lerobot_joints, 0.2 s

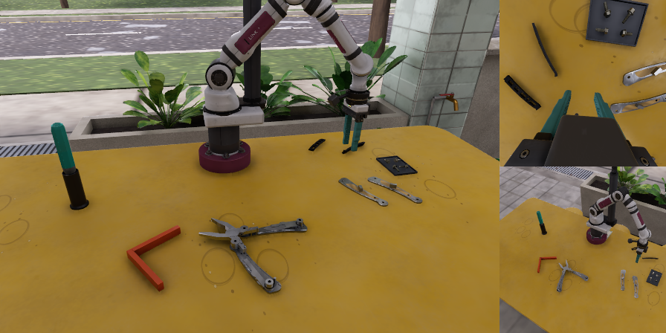R joints -77 37 104 -14 46 -28, 92 393 72, 1 -1 -100, 100 7 1, 44. Camera 1041 -95 548, -87 15 -48, 17 99 0
{"j1.pos": -77.2, "j2.pos": 36.8, "j3.pos": 103.7, "j4.pos": -13.5, "j5.pos": 46.4, "j6.pos": -28.3, "grip.pos": 55}

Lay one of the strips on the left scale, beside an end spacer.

{"j1.pos": -83.5, "j2.pos": 40.5, "j3.pos": 96.9, "j4.pos": -12.7, "j5.pos": 49.6, "j6.pos": -34.8, "grip.pos": 55}
